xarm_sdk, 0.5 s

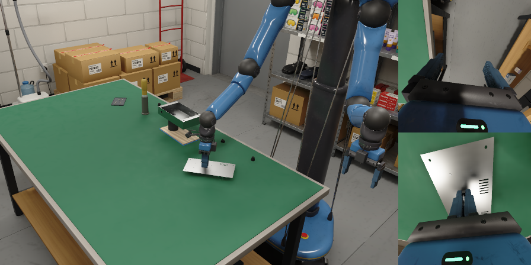R 576 -163 33, 5 4 -100, -80 -60 -6, 8. L 440 462 252, 0 0 -100, 0 100 0, 94. Base. Camera 1547 851 965, -59 -65 -48, -75 66 3
right.set_servo_cartesian([576.3, -163.0, 33.3, -176.5, 0.0, -53.1])
right.set_gripper_position(69)
left.set_servo_cartesian([439.6, 462.5, 251.6, 179.9, -0.1, -179.9])
left.set_gripper_position(850)
base.move(0.0, 0.0, 0.0)

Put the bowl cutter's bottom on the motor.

right.set_servo_cartesian([576.0, -162.9, 78.4, -176.5, -0.1, -53.1])
right.set_gripper_position(1)
left.set_servo_cartesian([439.4, 462.4, 251.8, 179.8, -0.1, -179.9])
